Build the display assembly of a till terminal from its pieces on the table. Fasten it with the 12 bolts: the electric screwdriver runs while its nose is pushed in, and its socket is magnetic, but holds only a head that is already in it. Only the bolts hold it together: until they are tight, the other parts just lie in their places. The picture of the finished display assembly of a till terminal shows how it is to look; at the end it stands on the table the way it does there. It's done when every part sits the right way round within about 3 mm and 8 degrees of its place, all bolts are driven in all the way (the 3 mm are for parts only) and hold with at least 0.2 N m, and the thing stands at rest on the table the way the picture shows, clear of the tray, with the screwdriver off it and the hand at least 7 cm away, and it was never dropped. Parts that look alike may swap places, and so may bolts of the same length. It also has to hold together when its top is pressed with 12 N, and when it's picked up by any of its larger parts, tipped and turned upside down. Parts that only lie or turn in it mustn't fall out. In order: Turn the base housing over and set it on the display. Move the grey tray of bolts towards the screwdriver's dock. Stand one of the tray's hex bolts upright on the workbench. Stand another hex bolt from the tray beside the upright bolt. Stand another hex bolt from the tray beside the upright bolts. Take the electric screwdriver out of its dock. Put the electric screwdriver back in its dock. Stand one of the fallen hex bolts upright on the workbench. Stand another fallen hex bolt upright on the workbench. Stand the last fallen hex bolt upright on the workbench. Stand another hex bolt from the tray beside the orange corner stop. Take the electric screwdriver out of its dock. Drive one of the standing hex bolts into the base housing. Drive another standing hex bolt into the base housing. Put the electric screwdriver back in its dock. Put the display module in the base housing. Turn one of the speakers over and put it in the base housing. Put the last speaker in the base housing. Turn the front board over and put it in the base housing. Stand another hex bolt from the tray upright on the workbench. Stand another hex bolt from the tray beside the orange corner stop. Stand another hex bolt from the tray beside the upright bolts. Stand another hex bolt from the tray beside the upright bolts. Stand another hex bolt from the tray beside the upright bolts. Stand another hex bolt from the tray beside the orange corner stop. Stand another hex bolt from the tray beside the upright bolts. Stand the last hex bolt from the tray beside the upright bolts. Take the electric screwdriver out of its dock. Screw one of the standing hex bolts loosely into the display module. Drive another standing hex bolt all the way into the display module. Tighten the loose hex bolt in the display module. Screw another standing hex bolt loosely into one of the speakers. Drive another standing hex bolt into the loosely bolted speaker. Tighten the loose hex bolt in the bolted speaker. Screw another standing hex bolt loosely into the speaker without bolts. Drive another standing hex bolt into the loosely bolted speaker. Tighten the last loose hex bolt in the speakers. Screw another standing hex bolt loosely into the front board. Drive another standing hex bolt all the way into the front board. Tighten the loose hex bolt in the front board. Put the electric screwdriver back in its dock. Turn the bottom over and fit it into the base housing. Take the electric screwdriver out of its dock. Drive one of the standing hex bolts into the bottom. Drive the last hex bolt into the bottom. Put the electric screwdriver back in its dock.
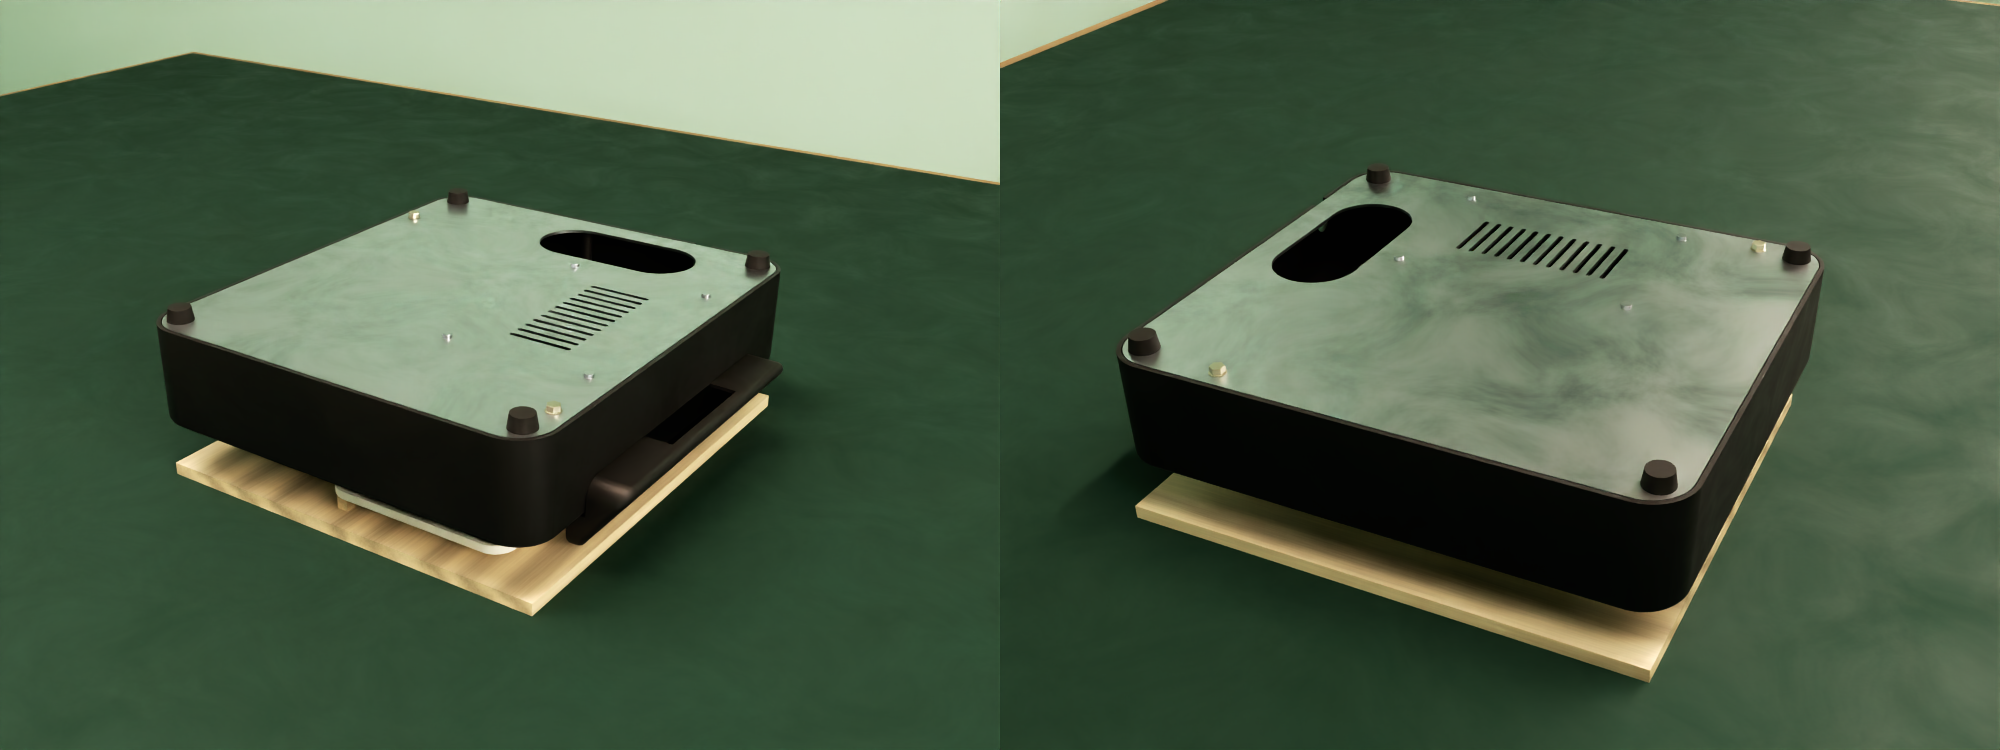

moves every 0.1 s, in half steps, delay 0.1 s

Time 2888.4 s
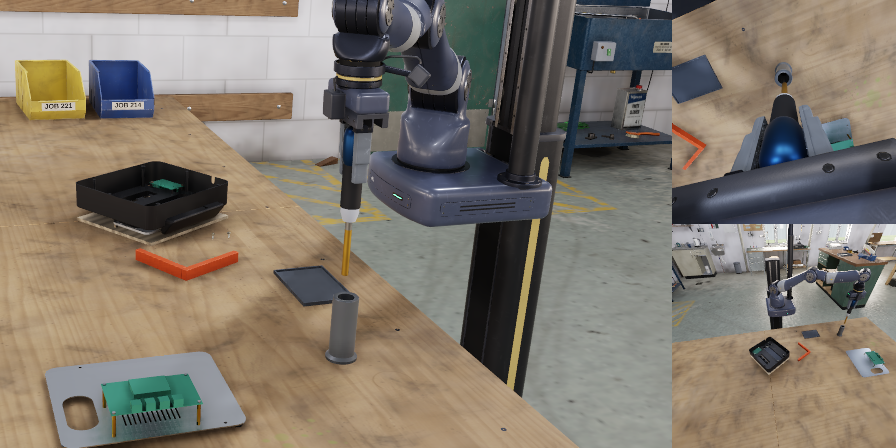C520 R514597570503600500537499407035e536549651

R508538506
R506548506
R506552504
R504558502
R502558500
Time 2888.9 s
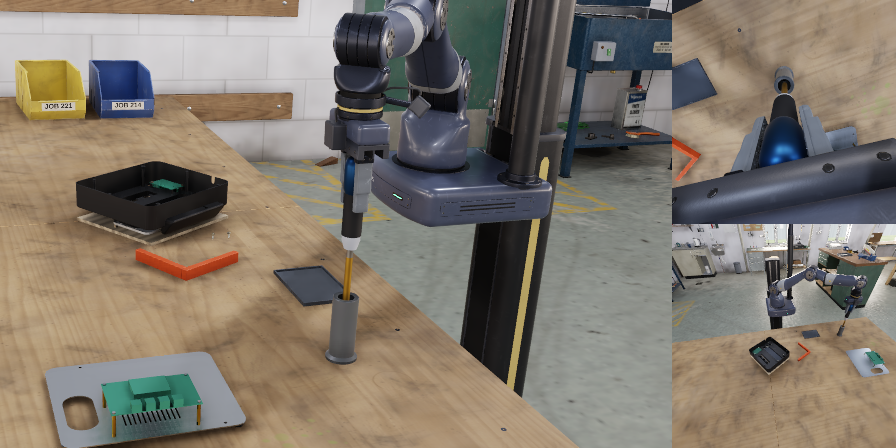C520 R515609570502600500537499407035e537546652

R498554500
R498550504
R500540504
R500528504
R500520502
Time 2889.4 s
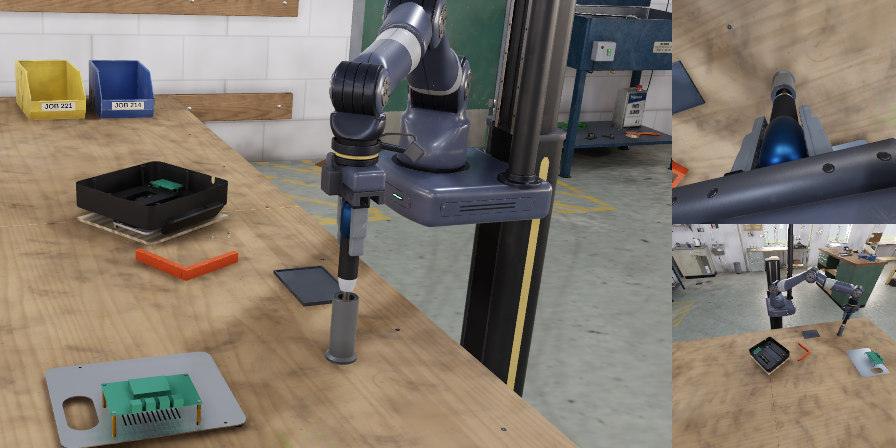C520 R515624570503600500537499407035e536550650

R500516504
R502510504
R502504502
hold
hold
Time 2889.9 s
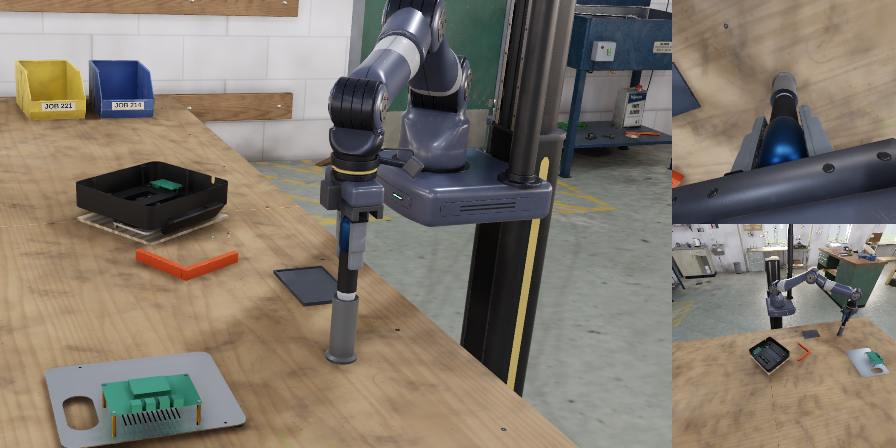C520 R515629570503600500537499407035e536551649

hold
hold
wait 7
R500500500500498500517
hold
R500500502
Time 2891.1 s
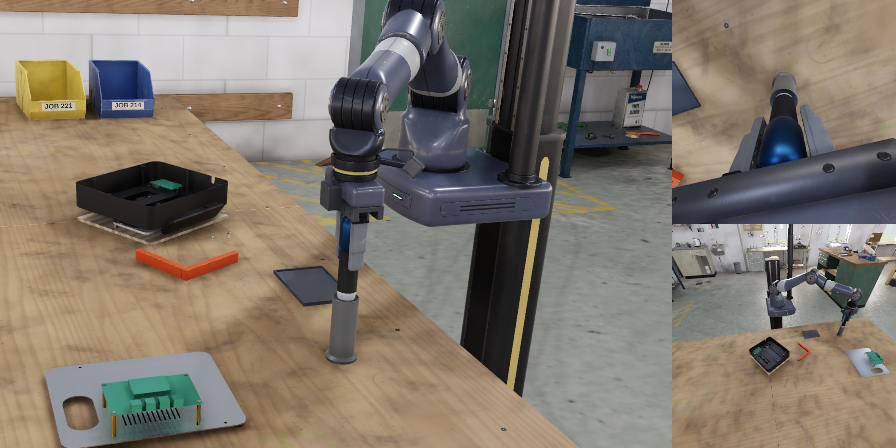C520 R515629570503600501538500408042e536552649

hold
hold
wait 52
R502494502
R504486504
R504476502
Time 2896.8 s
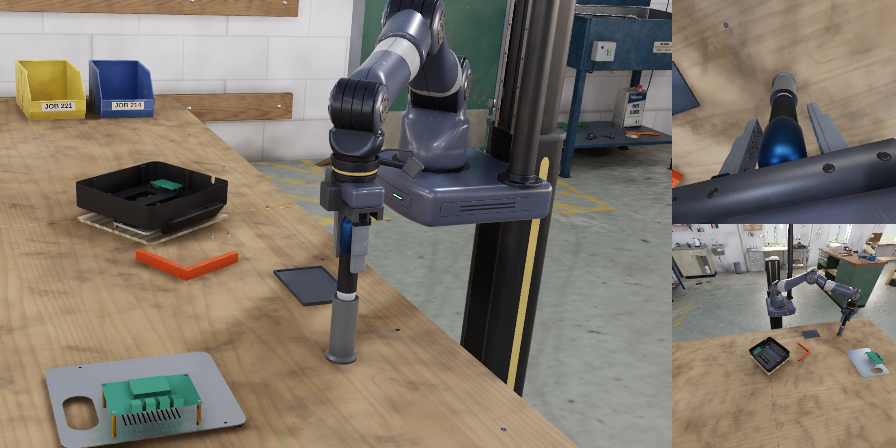C520 R515629570503600501538500408052e536552649

R502468502
R502460502
R502452504
R502448504
R500450502
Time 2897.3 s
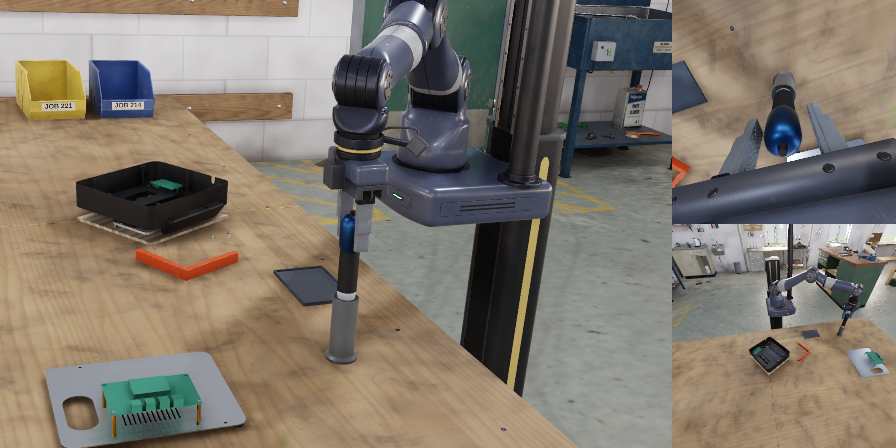C520 R515620570502600501538500408052e536548650

R498450502
R498448504
R500446504
R502444504
R502452504
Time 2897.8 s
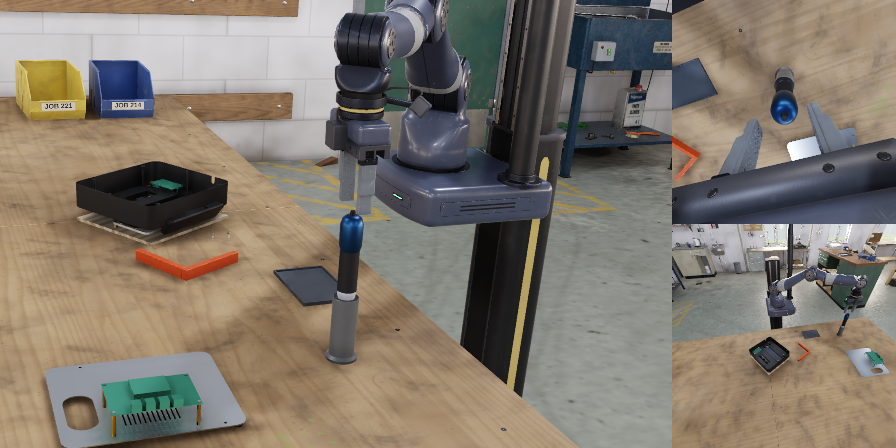C520 R515606570502600501538500408052e537547651

R502464504
R502480502
hold
hold
hold
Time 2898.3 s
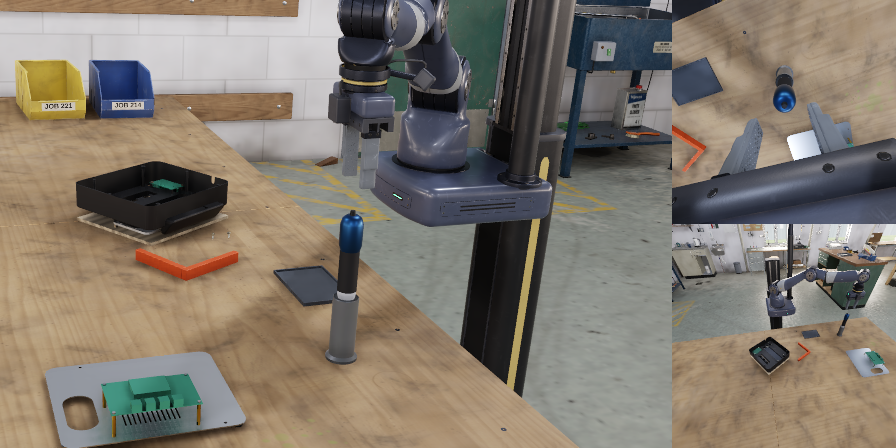C520 R515598570502600501538500408052e537547651

R500498504
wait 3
B500504500
B500513500
R502500500 B500523500
B500532500
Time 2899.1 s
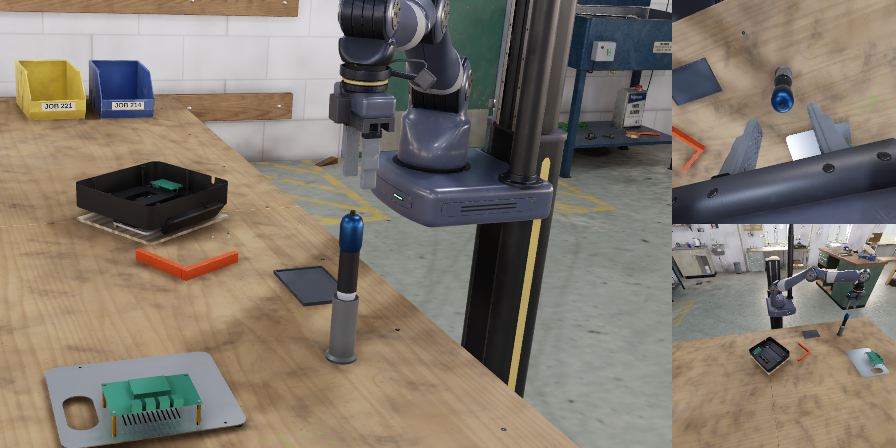C520 R516598569503600501538500408052e537547649

B500540500
B500548500
B500554500
B500560500
B500565500
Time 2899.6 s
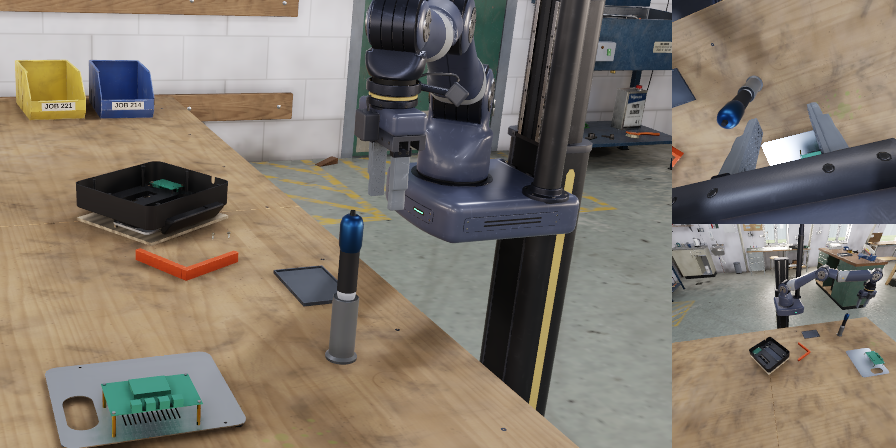C520 R526598547503600501538500408052e547547627

B500567500
B500567500
B500567501
B500566501
B500562500
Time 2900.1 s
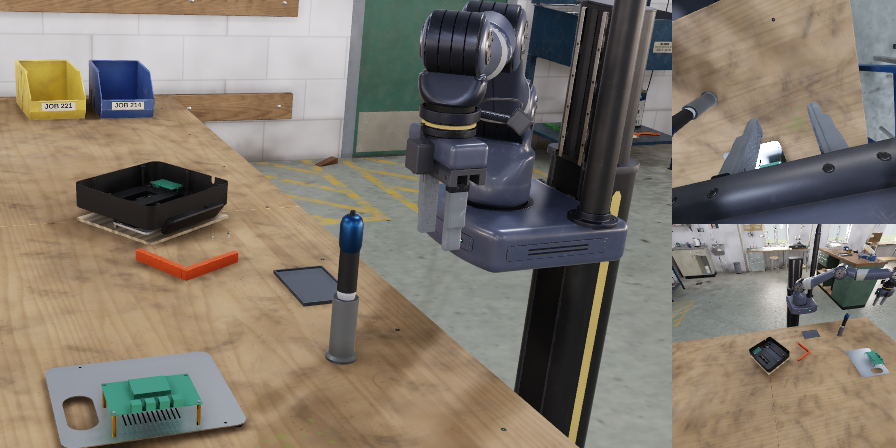C520 R540598513503600501538500408052e561547594

B500557500
B501552500
B501545500
B500538500
B500528500
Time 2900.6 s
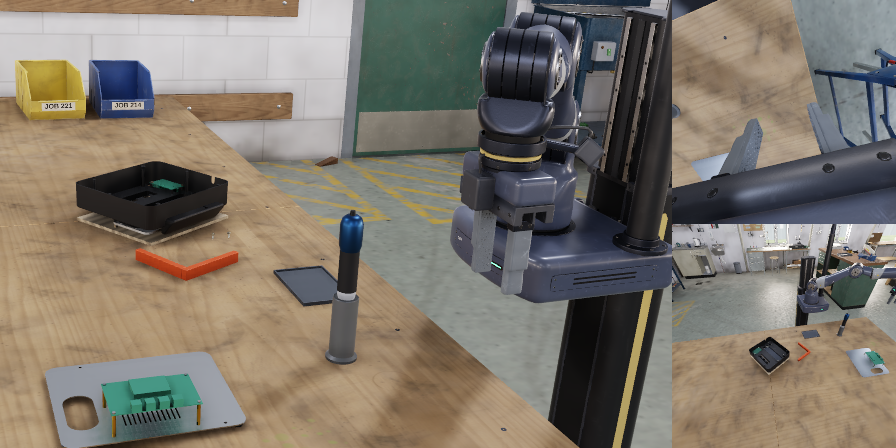C520 R552598485502600501538500408052e573547566

B500518500
B500508500
hold
hold
hold
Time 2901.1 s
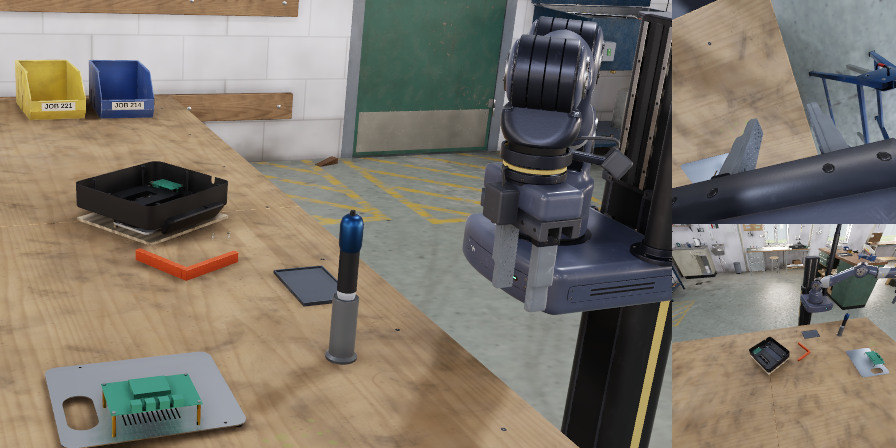C520 R556598477503600501538500408052e577547558

hold
hold
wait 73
R498498504500498500500
R490502508500490502500
R476506515500480502497
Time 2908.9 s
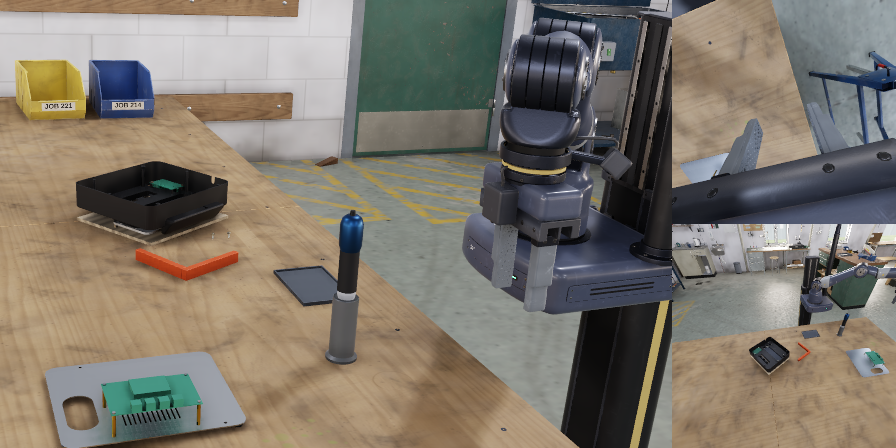C520 R555598477502600501540500408052e577547558

R457514523498466504507
R441522529498452506504
R429526530500444510500
R423528530500440510497
R421528532500436510500
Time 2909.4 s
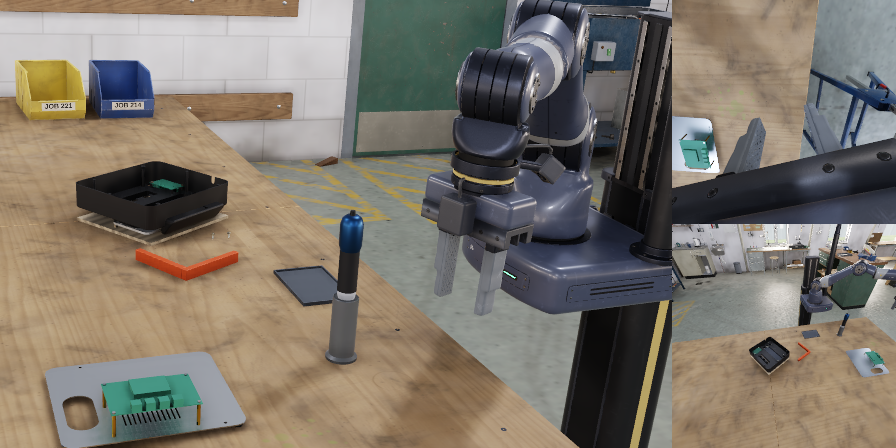C520 R540604484496600500573503432042e573542562

R423526534500436512496
R427526534502438514500
R427528534504438514497
R427524532504438514500
R429522530504438514497
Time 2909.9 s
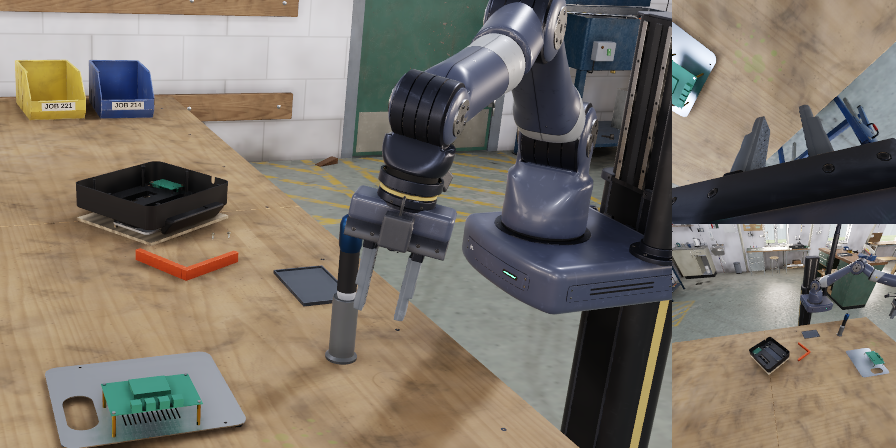C520 R519612492486599497598514486035e566538568

R427524530506438516500
R427526532508438516497
R427526534510440518500
R427528532510440518497
R427530530512440518500
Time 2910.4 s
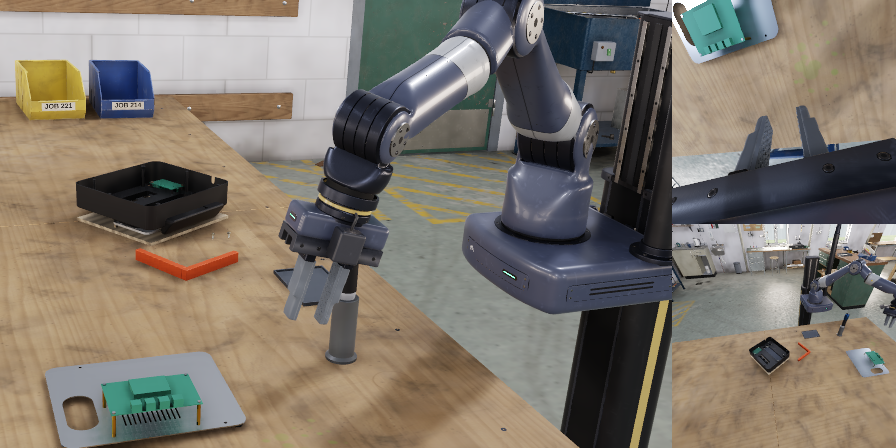C520 R498620501474596492586527544026e559537573

R429530528514440520497
R431530528516440520500
R429528528516442520497
R427526530517442522500
R429524530517442522497
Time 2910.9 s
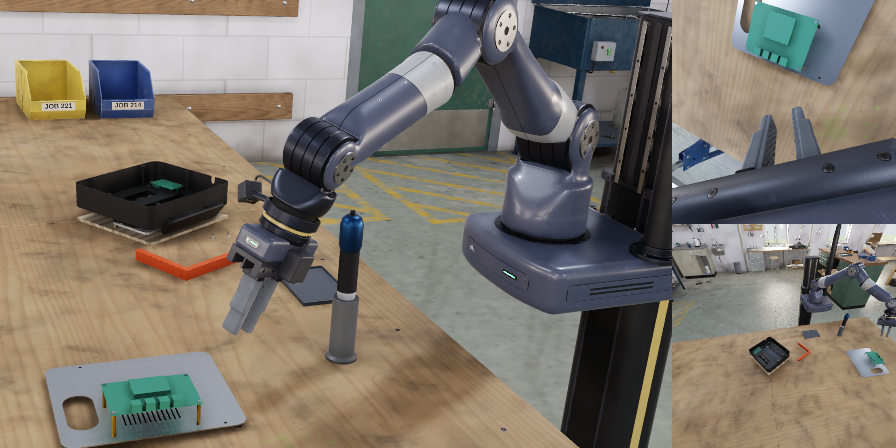C520 R478629508463592487543529586020e550541576

R433522530519444522500
R435524530519446522497
R433522526521446525500
R433522524521448525500
R443526521519454522500
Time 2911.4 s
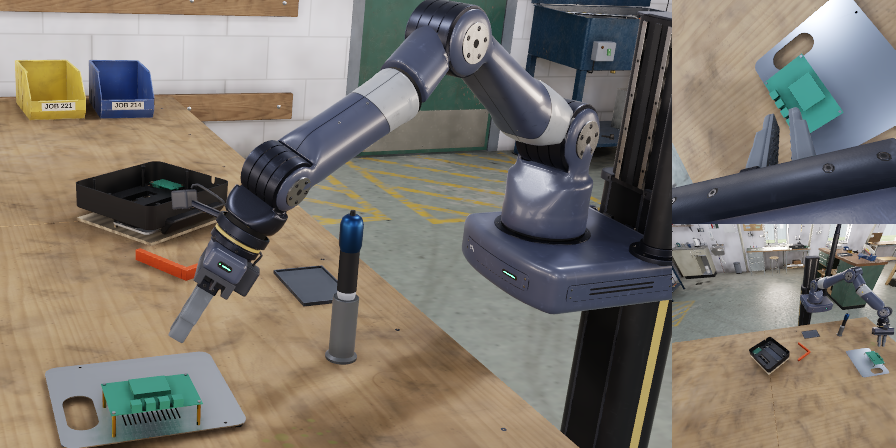C520 R459636515452586482487513598014e542546579

R456524517516466518500
R472518511510478512500
R486512508504488506503
hold
R500498502500500500495
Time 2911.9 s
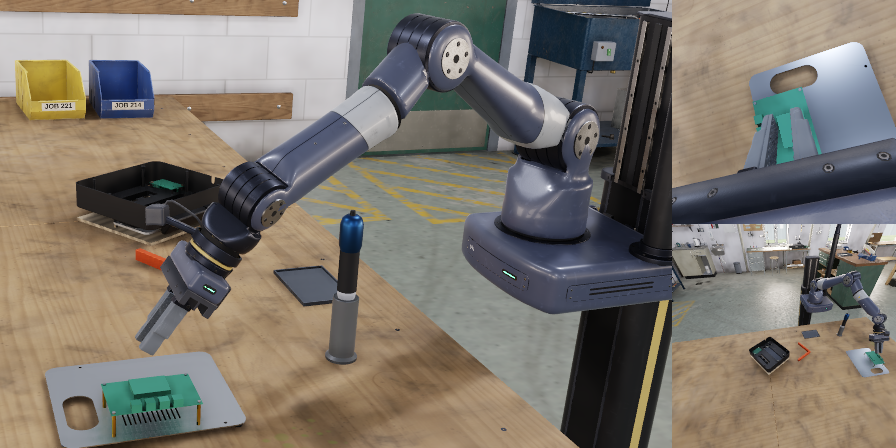C520 R450641518446582479463500593017e537552580

R502498502
hold
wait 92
R500498502
R496504500
R492514498
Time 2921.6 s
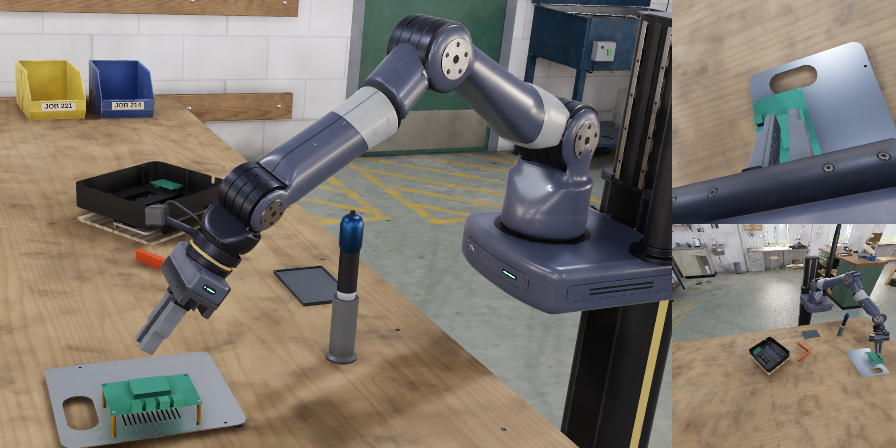C520 R450641518446582479463500593012e537552580

R482530492500498500500
R474542487
R474544491498498500500
R482536496
R492526498
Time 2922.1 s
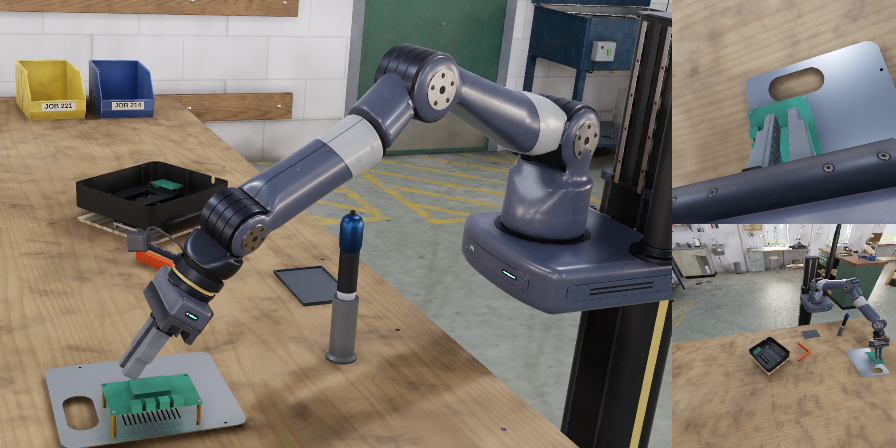C520 R445651516447582478462500593012e533564578

R500518502500498500500
R508510506
R518504510
R534500517
R547502523
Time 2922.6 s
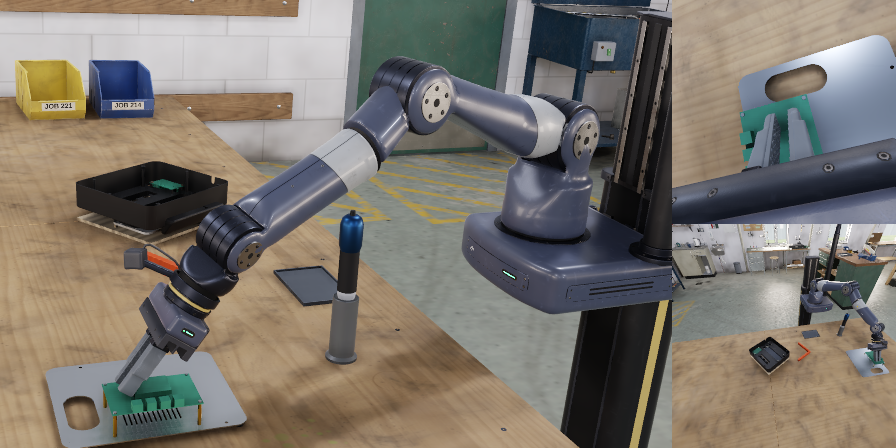C520 R445655516447582477461501592012e532566578

R555504527
R561506529
R563508530
R565510530
R563508530
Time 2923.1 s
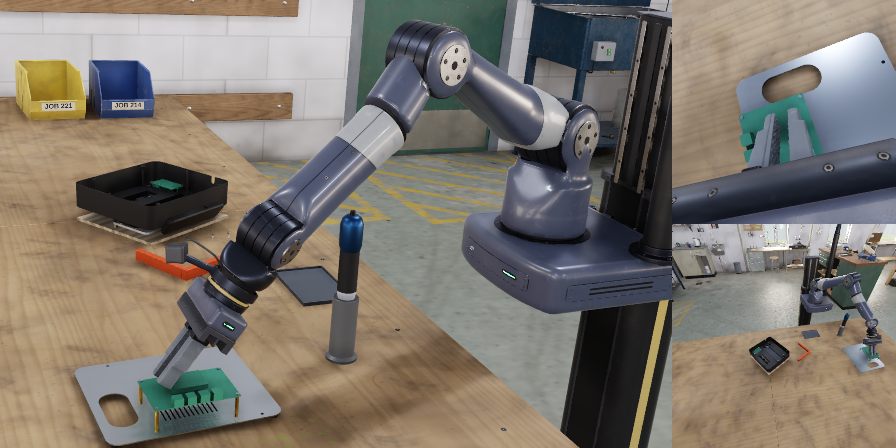C520 R457654521446581476461501592012e537553579

R565510530
R565510530
R565508530
R563508530
R557508525
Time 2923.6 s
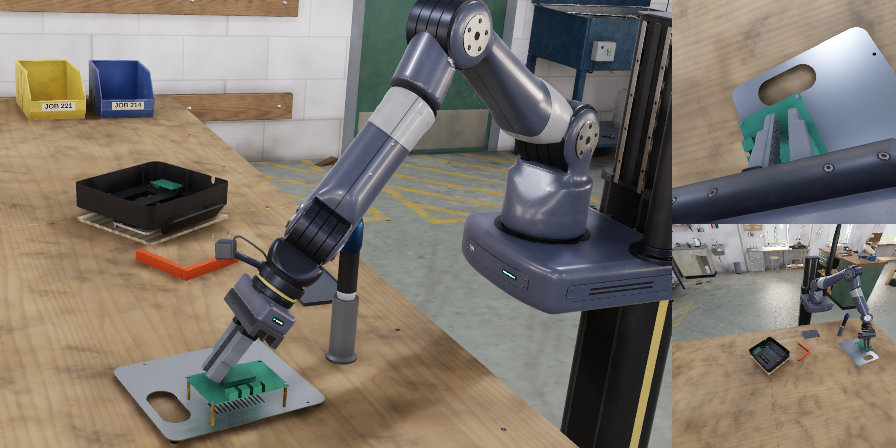C520 R472654527446581476461501592012e543543580

R546500519
R534490517
R520472512
R508454504
R502456502
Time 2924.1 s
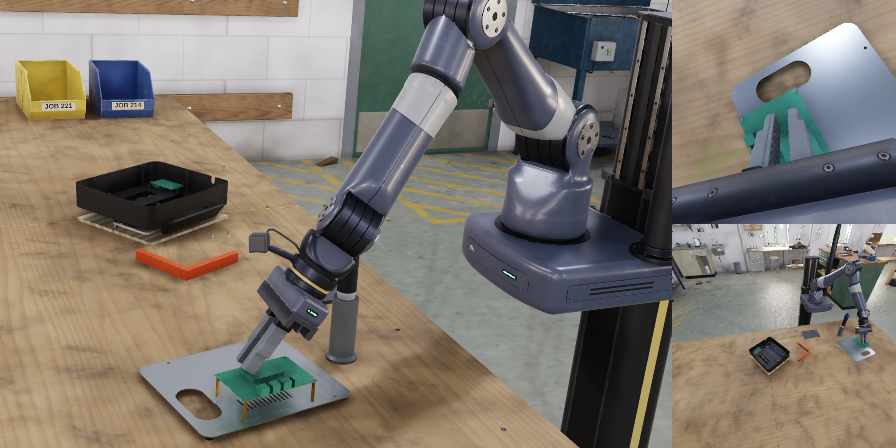C520 R482652531447582477461500592012e548536582

R502468502
R502482502
R500492502
R500496502
hold
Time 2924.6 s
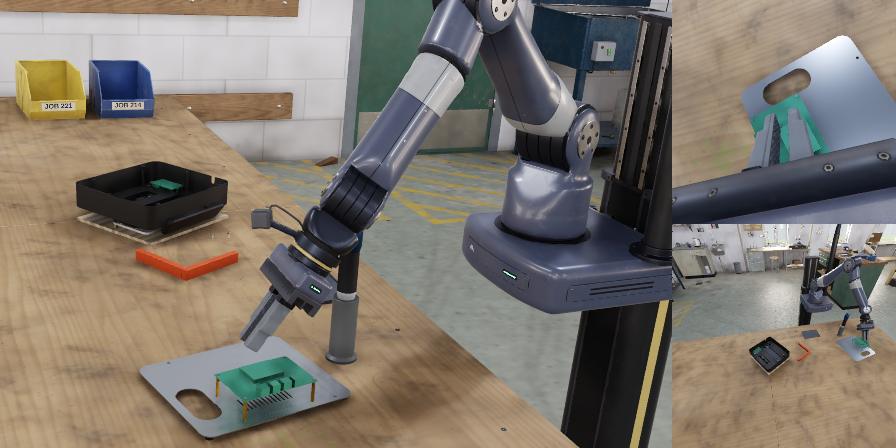C520 R482645531447582477461500592012e550532584

hold
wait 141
B501507500
B504520499
B506530498
B506528498
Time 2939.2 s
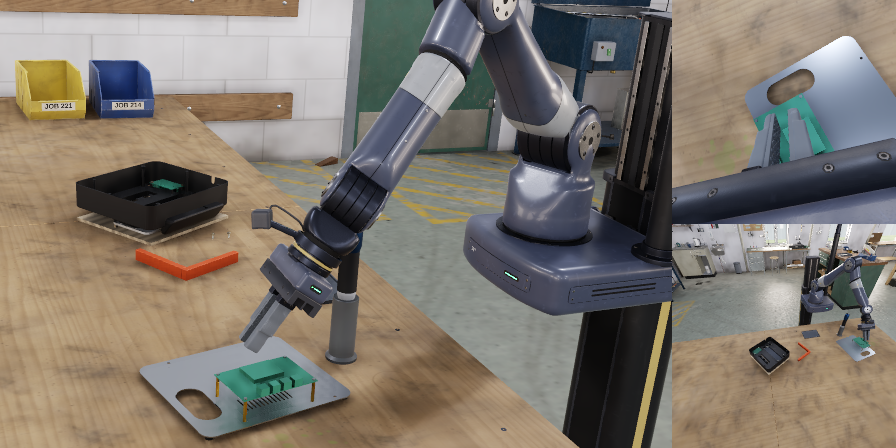C520 R482644530447582477461501592012e551532581

B504517498
hold
hold
hold
hold
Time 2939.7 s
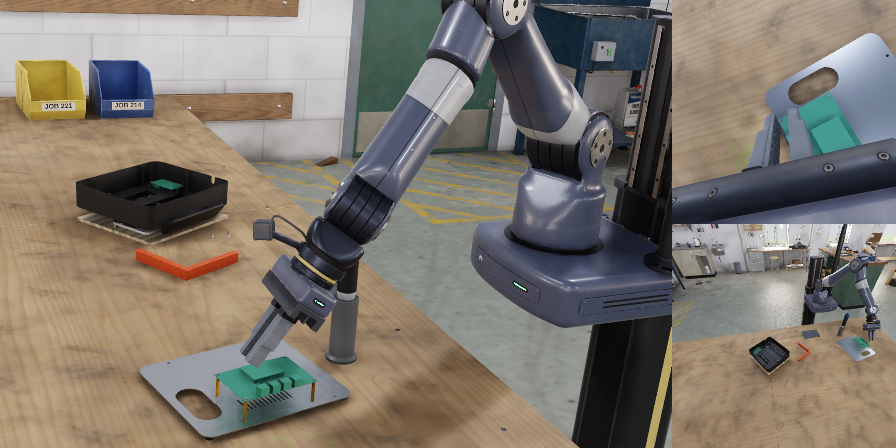C520 R483644520447582478462501592012e552532573

hold
hold
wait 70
R500498504500502500500
R494496506500508498500
R488494512498520494500
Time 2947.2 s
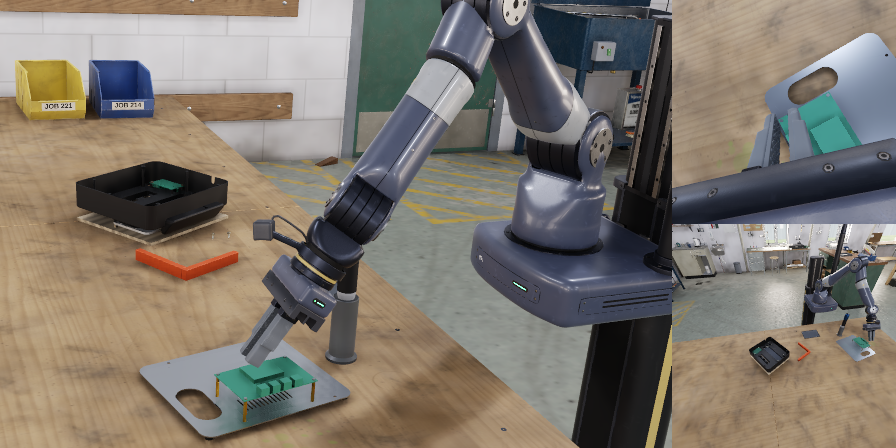C520 R483644520447582479463500593012e552532573

R482492518496534488500
R477492523496544484500
R471492525495550478500
R469494527493554474503
R469494527491556472500
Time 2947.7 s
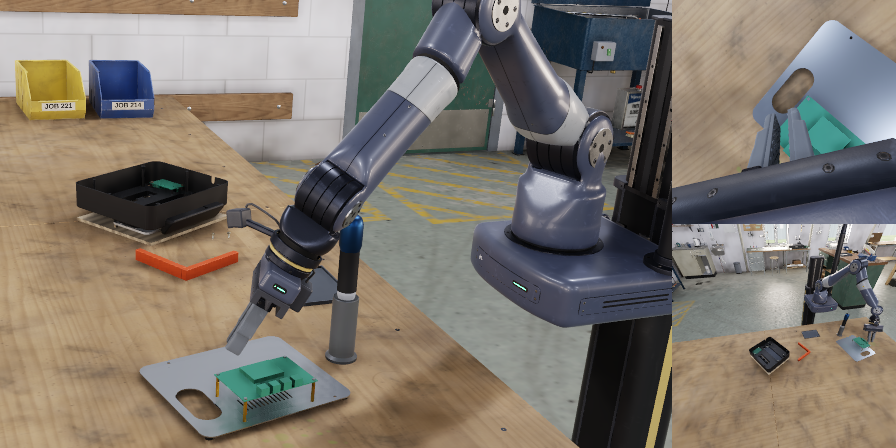C520 R477643525455589494501507600013e550534573

R469494525489556470495
R471494523487552468500
R471492523485548464500
R473492521481546462500
R471492521477544459500
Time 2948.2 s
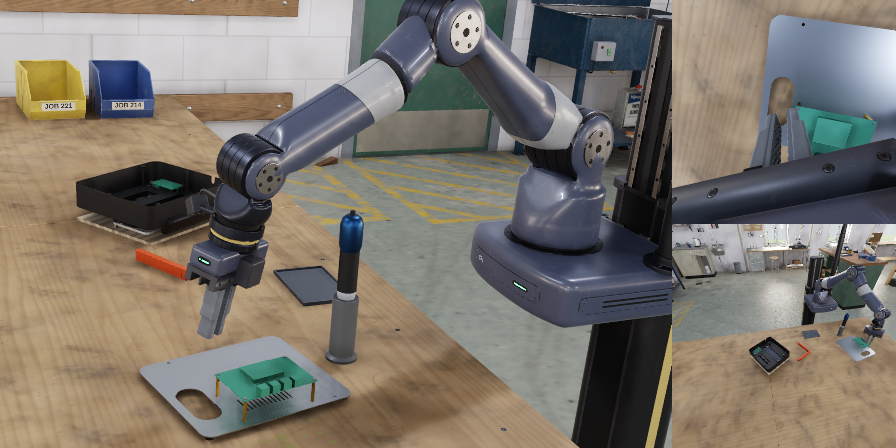C520 R468641532484599498551510585010e539542577

R471492523475538457500
R471492521473534459500
R476496513475526463500
R484500508479518471503
R492504504486510482503
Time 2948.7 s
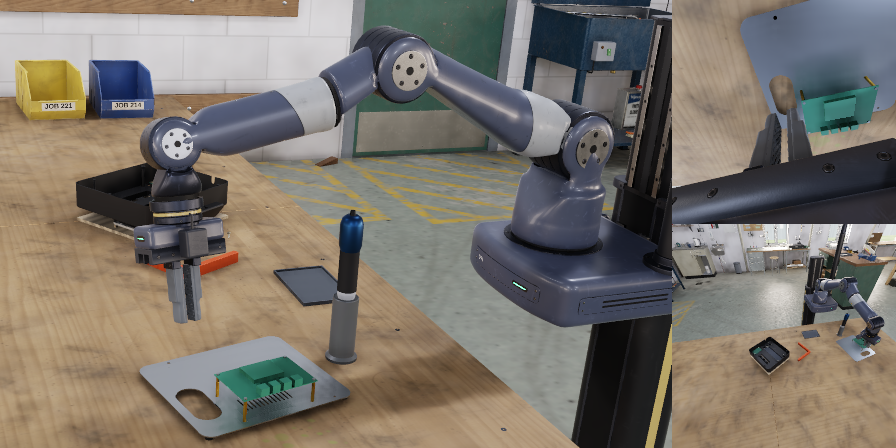C520 R461640536517595475578502563011e525558586

R498504502492506492496
R500502502496502496500
hold
hold
hold
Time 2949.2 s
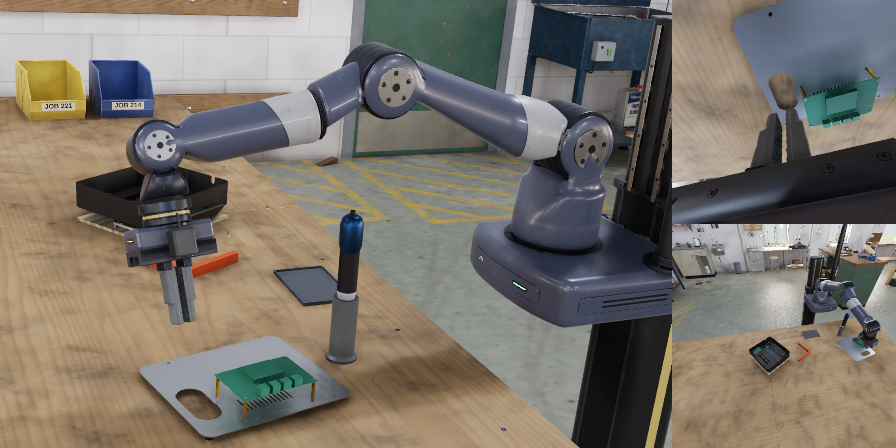C520 R460641536523592469580500560008e521564588

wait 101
R502504500
R504512496
R506526490
R510540484
R514552480
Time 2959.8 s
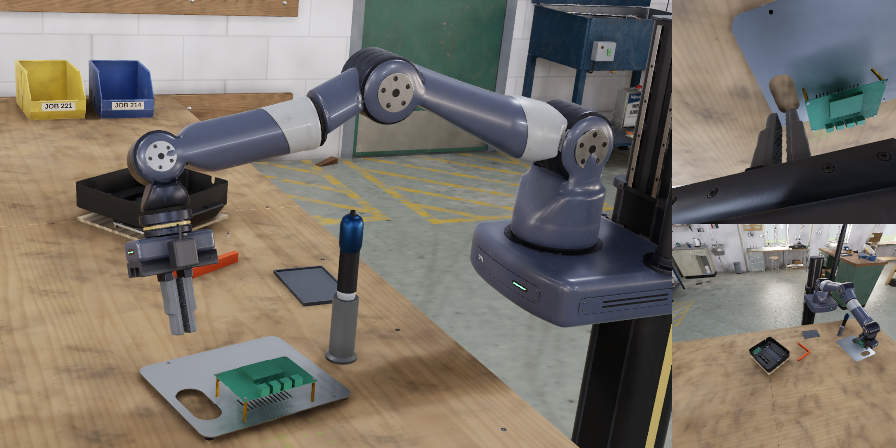C520 R461646535523592469580500560008e521566587

R517558478
R518558480500502500500
R518552484
R516544488
R510530492
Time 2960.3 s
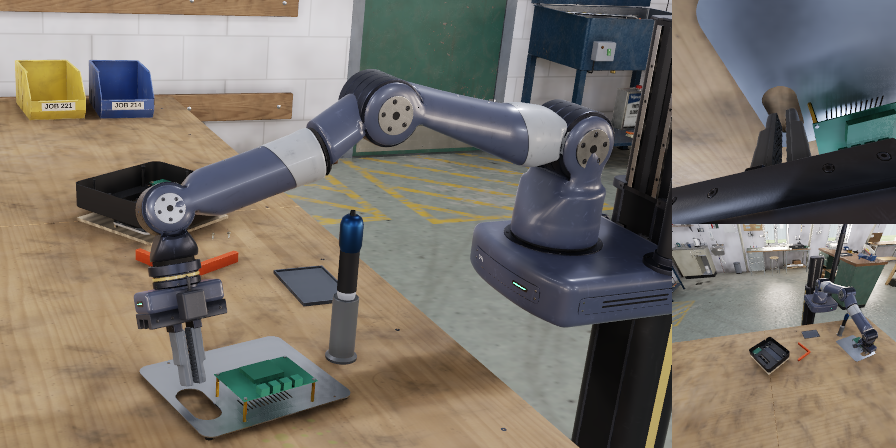C520 R465661529523592469581500559008e521573583

R506514496
R502504500
hold
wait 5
R502498500
R502502498
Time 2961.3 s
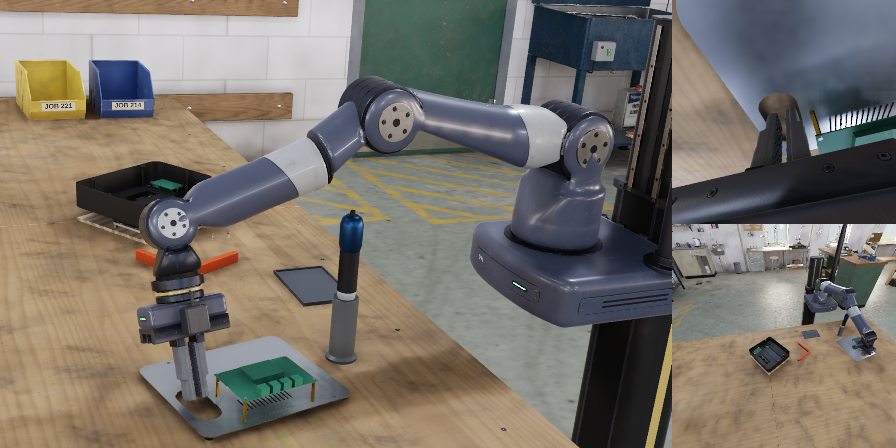C520 R466664528523592469581500559008e521576582

R502506496
R502506498
R502504500
R502502502
R502502502
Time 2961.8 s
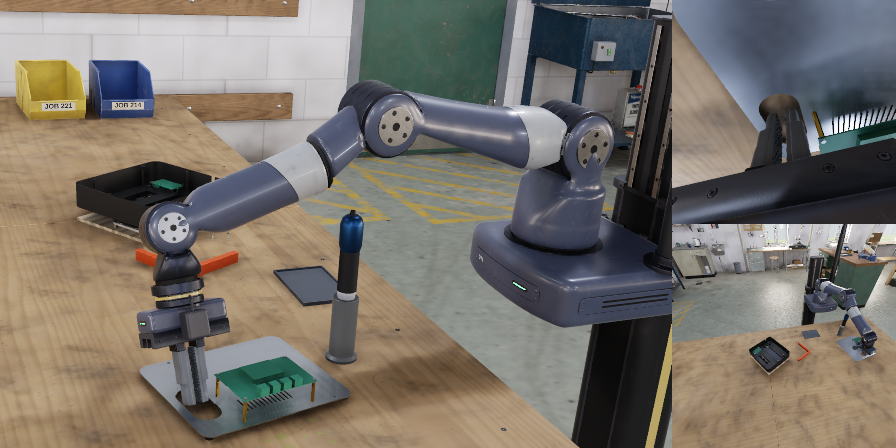C520 R466666527523592469581500559008e521577582

R500504502
R500504502
R500498502
hold
hold
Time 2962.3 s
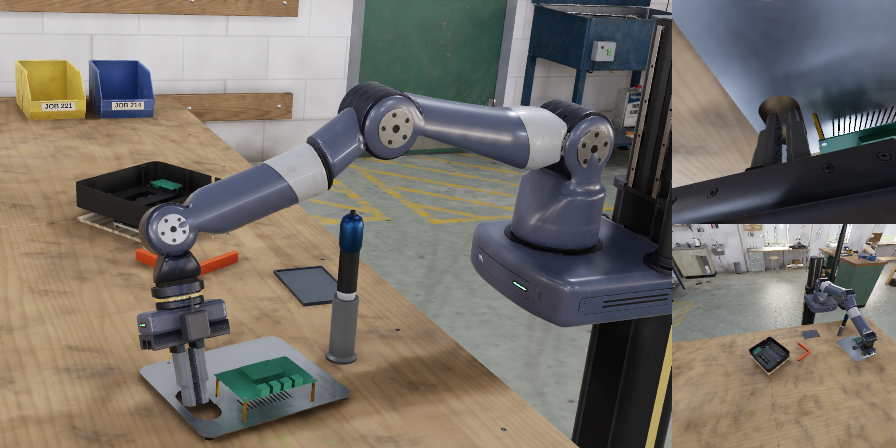C520 R466666527523592469581500559008e521578582

hold
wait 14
R502498502500500500528
hold
R500498502
hold
